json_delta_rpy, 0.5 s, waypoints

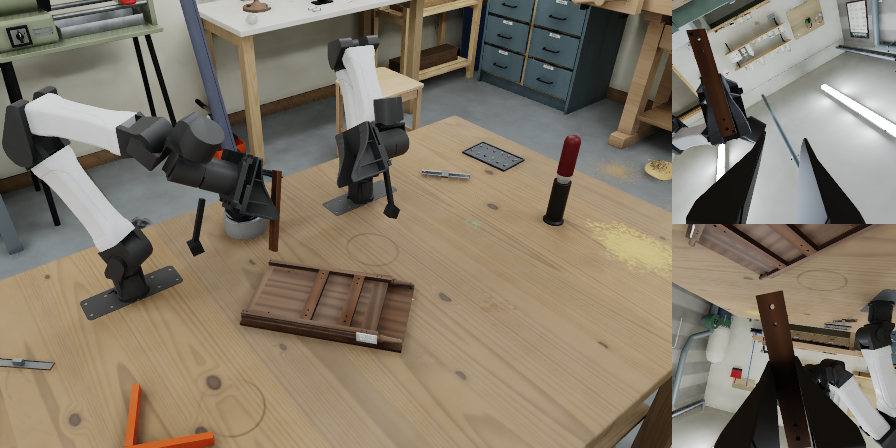R 267 -71 209, 23 84 -48, -94 7 -34, 21. L 315 72 252, 24 -94 22, 76 33 57, 34. Camera 1027 -464 782, -67 47 -58, 59 81 -2

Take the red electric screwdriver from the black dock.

{"right": {"position": {"x": -14.7, "y": -1.5, "z": -53.2}, "rotation": {"roll": -18.3, "pitch": 40.1, "yaw": -36.6}, "grip": 0.24}, "left": {"position": {"x": 46.1, "y": 96.3, "z": -8.9}, "rotation": {"roll": -1.5, "pitch": 9.1, "yaw": 21.2}, "grip": 0.45}}
